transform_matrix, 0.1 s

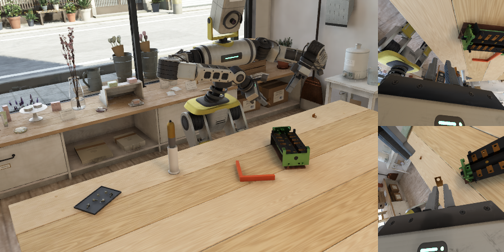R 329 20 198, -1 71 -70, 80 -41 -43, 13. L 322 170 222, -22 -47 -85, 84 -54 9, 19. Base. Camera 1536 -977 760, -82 42 -40, 48 88 -5
right matrix: 0.595 0.804 -0.015 0.329 0.572 -0.410 0.711 0.020 0.565 -0.431 -0.703 0.198; gripper: 0.013
left matrix: 0.502 0.838 -0.216 0.322 0.697 -0.539 -0.473 0.170 -0.512 0.087 -0.855 0.222; gripper: 0.019
base: 0.000 0.000 0.000

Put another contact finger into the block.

right matrix: 0.809 0.587 -0.028 0.349 0.457 -0.599 0.658 0.011 0.370 -0.545 -0.753 0.200; gripper: 0.000
left matrix: 0.745 0.638 -0.194 0.312 0.529 -0.743 -0.411 0.212 -0.406 0.203 -0.891 0.214
